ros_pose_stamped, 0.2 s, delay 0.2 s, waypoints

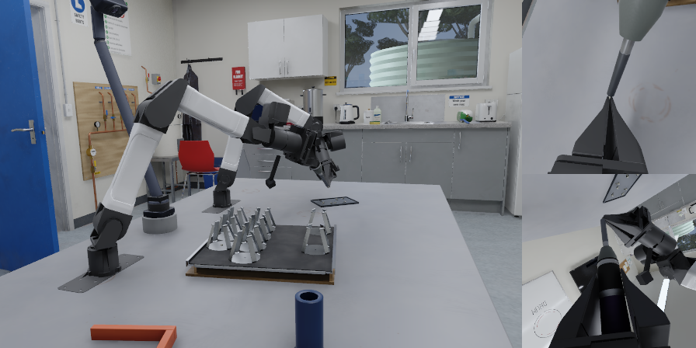R 414 191 182, 48 84 -25, -82 53 22, 33. L 447 295 97, 36 -52 -78, -93 -10 -36, 1. Camera 672 -941 344, -34 93 -16, 94 34 -3
right_pose: {position: {x: 0.4140, y: 0.1911, z: 0.1820}, orientation: {x: -0.316, y: 0.725, z: 0.366, w: 0.491}}
right_gripper: {position: 0.0329}
left_pose: {position: {x: 0.4466, y: 0.2947, z: 0.0968}, orientation: {x: 0.665, y: -0.667, z: 0.330, w: 0.058}}
left_gripper: {position: 0.0015}

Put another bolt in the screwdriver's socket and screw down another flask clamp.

right_pose: {position: {x: 0.4144, y: 0.1918, z: 0.1823}, orientation: {x: -0.318, y: 0.725, z: 0.367, w: 0.489}}
right_gripper: {position: 0.0230}
left_pose: {position: {x: 0.4454, y: 0.2921, z: 0.0968}, orientation: {x: 0.666, y: -0.668, z: 0.327, w: 0.060}}
left_gripper: {position: 0.0165}
